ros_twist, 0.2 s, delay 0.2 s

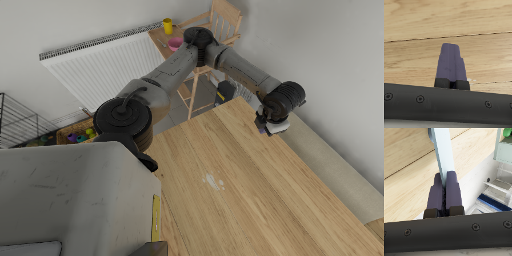R 308 -767 200, 29 -64 -71, 29 -65 70, 2. L 453 307 164, 17 3 -98, 18 -98 0, 0. Base. Camera 165 66 633, 4 49 -87, 100 -8 0

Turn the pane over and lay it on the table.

right_twist: {linear: {x: -0.039, y: 0.082, z: -0.005}, angular: {x: 0.00, y: 0.00, z: 0.00}}
right_gripper: {position: 0.001}
left_twist: {linear: {x: 0.000, y: 0.000, z: 0.000}, angular: {x: 0.00, y: 0.00, z: 0.00}}
left_gripper: {position: 0.000}
cmd_vel: {linear: {x: 0.000, y: 0.000}, angular: {z: 0.00}}
